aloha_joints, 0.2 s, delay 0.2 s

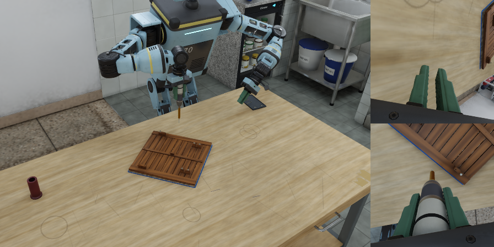R joints 103 62 -79 133 -90 95 69, 360 -254 244, 1 0 -100, 2 -100 0, 31. L joints 76 61 -86 120 -91 39 46, 377 138 99, 5 -68 -73, -3 -73 68, 12. Torso joints 460. Base. Camera 1628 -1096 1143, -67 47 -57, 56 83 3
[1.335, 1.058, -1.506, 2.091, -1.586, 0.685, 0.810, 0.11, 1.799, 1.082, -1.387, 2.314, -1.568, 1.662, 1.212, 0.28, 0.460, 0.000, 0.000, 0.000]

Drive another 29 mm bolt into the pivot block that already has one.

[1.371, 1.129, -1.527, 2.211, -1.833, 0.939, 1.624, 0.11, 1.719, 1.321, -1.391, 2.381, -1.622, 1.597, 1.040, 0.01, 0.460, 0.000, 0.000, 0.000]
